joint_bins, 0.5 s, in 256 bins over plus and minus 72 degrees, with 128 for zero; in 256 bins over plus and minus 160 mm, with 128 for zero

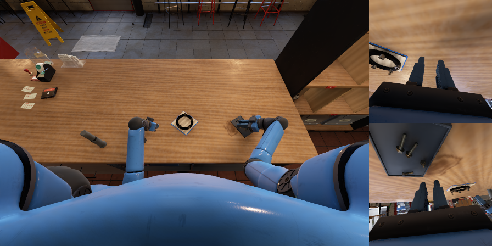R joints 40 15 74 44 -96 -96, 504 -370 64, 37 60 -71, -85 52 0, 17. L joints 3 -7 110 11 -78 -23, 484 195 75, 43 -16 -89, 34 94 0, 28. Torso joints 699. Base. Head 0 62. Camera 94 0 846, 47 0 -88, 0 -100 0

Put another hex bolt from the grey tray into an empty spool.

131 132 115 128 133 119 45 128 128 128 128 128 128 77 128 128 128 128 128 128
